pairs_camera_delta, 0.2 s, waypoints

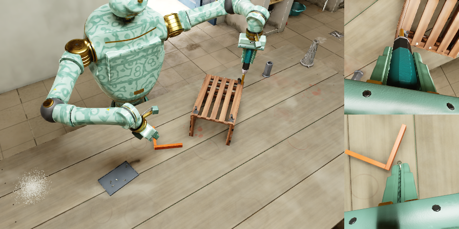R -70 88 1146, 44 40 81, 64 50 -59, 2. L 347 -252 1275, 0 69 72, -97 -17 15, 29. Base. Camera 1038, 1 -70 -72

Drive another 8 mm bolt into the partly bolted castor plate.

R: position x=+18 y=-16 z=-3 rotation rx=+5.3 ry=+5.2 rz=+3.7 grip=-2 | L: position x=+0 y=+3 z=+3 rotation rx=+0.2 ry=-0.1 rz=+0.2 grip=-29 | base forward=+0 left=+0 turn_left=+0.0
